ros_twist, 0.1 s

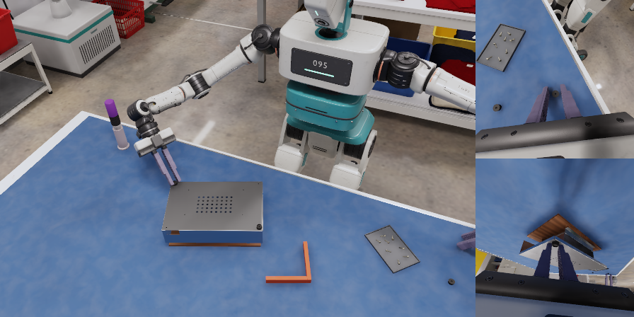R 581 -320 111, 31 64 -70, -90 44 0, 16. L 327 571 22, -10 -49 -87, -98 19 1, 28. Base. Camera 1268 360 1111, -61 -38 -70, -49 87 -5

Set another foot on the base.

right_twist: {linear: {x: 0.000, y: 0.000, z: 0.000}, angular: {x: 0.00, y: 0.00, z: 0.00}}
right_gripper: {position: 0.012}
left_twist: {linear: {x: 0.000, y: 0.000, z: 0.000}, angular: {x: 0.00, y: 0.00, z: 0.00}}
left_gripper: {position: 0.028}
cmd_vel: {linear: {x: 0.000, y: 0.000}, angular: {z: 0.00}}
